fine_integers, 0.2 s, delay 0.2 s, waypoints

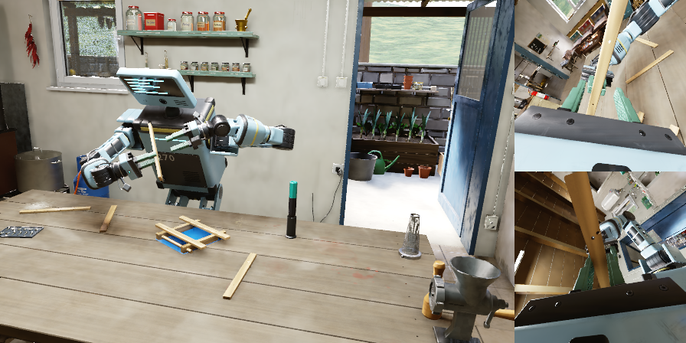R 535 113 325, -41 85 34, -63 1 -78, 24. L 479 159 372, 40 -85 -35, -64 1 -77, 52. Base. Camera 1918 852 691, -94 -22 -26, -24 97 3
53548,11302,32526,-12730,1008,9088,2385,47950,15855,37176,12499,-21635,17331,5218,0,0,0

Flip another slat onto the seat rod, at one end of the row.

53643,11304,33079,-12736,1007,9092,0,48060,16102,37305,12502,-21635,17330,5218,-3,-8,0
